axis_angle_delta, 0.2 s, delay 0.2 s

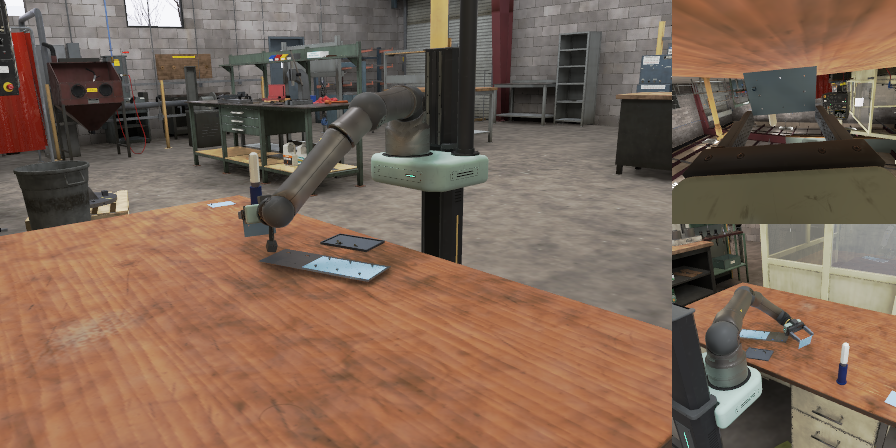R 601 -11 844, -28 -93 -23, 96 -29 0, 89. Base. Camera 1337 1317 1209, -58 -77 -26, -79 61 -3

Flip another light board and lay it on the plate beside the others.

position: 0.1 -0.3 -1.6; rotation: -0.80 0.30 0.52 2.0; gripper: 8.5
